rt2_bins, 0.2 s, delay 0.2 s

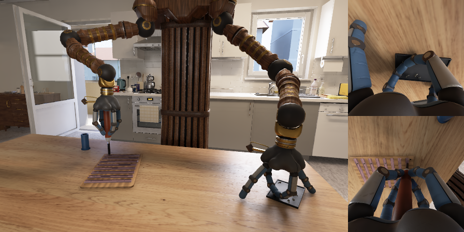R 526 -279 138, 5 -2 -100, -85 52 -5, 22, tips 0 -20 179, 21 1 178, 0 22 178, -21 1 178. L 681 457 5, 2 -5 -100, -93 -37 0, 0, tips 0 7 162, 126 0 172, 0 -8 162, -141 0 162. Base. Camera 1362 241 408, -96 -21 -20, -22 98 1

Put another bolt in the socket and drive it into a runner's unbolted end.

0 127 128 127 128 128 128 245 128 128 128 128 128 128 128 128 128 128 128 128 128 128 128 128 128 128 255 128 128 128 128 128 128 128 128 128 128 128 128 128 128 128
